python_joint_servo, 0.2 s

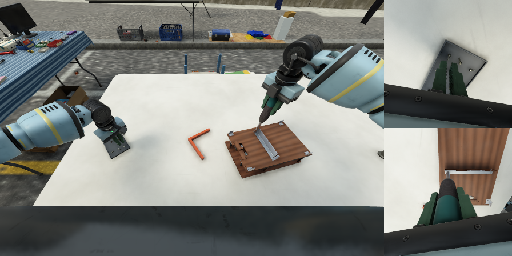R joints 98 45 -70 87 -100 101 -78, 549 -298 232, 0 -1 -100, -88 -47 1, 32. L joints 88 51 -87 84 77 -74 88, 521 348 40, 0 0 -100, -80 59 0, 7. Torso joints 454. Base. Camera 160 0 603, 62 0 -78, 0 -100 0
right.servo_j([1.718, 0.786, -1.220, 1.525, -1.739, 1.766, -1.365])
right.gripper.move(0.032)
left.servo_j([1.533, 0.884, -1.526, 1.464, 1.339, -1.286, 1.542])
left.gripper.move(0.007)
torso.move(0.454)
base.move(0.000, 0.000, 0.000)

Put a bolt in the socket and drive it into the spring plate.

right.servo_j([1.716, 0.786, -1.221, 1.524, -1.741, 1.763, -1.366])
right.gripper.move(0.001)
left.servo_j([1.533, 0.883, -1.526, 1.462, 1.339, -1.286, 1.541])
left.gripper.move(0.009)
